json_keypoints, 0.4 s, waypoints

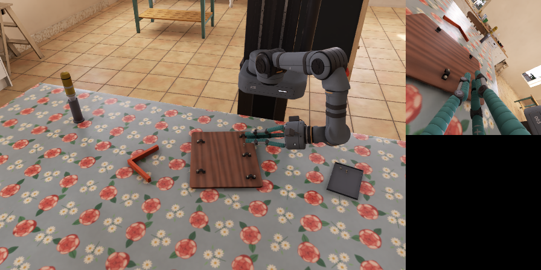R 469 23 57, 0 -97 -26, 1 -26 97, 15. Base. Camera 1396 147 766, -76 -25 -60, -31 95 -1
{"arm": {"points": [468.9, 138.6, 88.4, 469.1, 27.1, 40.7, 469.5, 18.2, 74.1]}, "base": [0.0, 0.0, 0.000]}

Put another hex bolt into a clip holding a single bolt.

{"arm": {"points": [469.5, 140.9, 93.1, 469.3, 29.7, 44.8, 469.9, 20.6, 78.1]}, "base": [0.0, -0.1, 0.000]}
